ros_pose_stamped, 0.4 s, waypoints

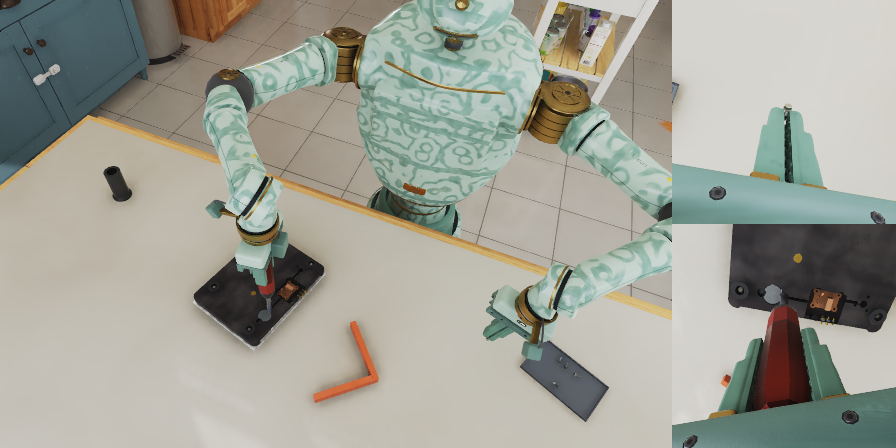R 620 -179 941, 0 0 -100, -98 -18 0, 30. L 507 258 838, 0 -27 -96, -13 -96 27, 2. Base. Camera 1017 98 1671, -59 -21 -78, -39 92 4
right_pose: {position: {x: 0.6200, y: -0.1793, z: 0.9414}, orientation: {x: 0.767, y: -0.641, z: 0.000, w: 0.001}}
right_gripper: {position: 0.0296}
left_pose: {position: {x: 0.5074, y: 0.2577, z: 0.8380}, orientation: {x: 0.989, y: -0.062, z: 0.011, w: 0.135}}
left_gripper: {position: 0.0025}
base: {forward: 0.0000, left: 0.0000, turn_left: 0.000}

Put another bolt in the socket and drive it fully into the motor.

right_pose: {position: {x: 0.6201, y: -0.1793, z: 0.9385}, orientation: {x: 0.764, y: -0.645, z: -0.001, w: 0.001}}
right_gripper: {position: 0.0196}
left_pose: {position: {x: 0.5104, y: 0.1564, z: 0.8373}, orientation: {x: 0.949, y: -0.233, z: 0.055, w: 0.203}}
left_gripper: {position: 0.0055}
base: {forward: 0.0000, left: 0.0004, turn_left: 0.000}
